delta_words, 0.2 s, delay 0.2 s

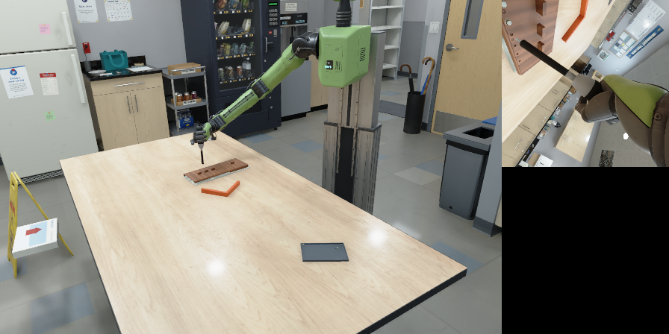R -328 594 1748, -92 4 -39, 39 4 -92, 0, tips 35 64 102, 20 38 67, 6 37 66, -9 35 60. Base. Camera 778, -2 40 92, 100 4 0

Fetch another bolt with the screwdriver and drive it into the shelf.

R left 3 down 8 near 3 cw 2t500501499i500507491m499510494r500509494 B500500500
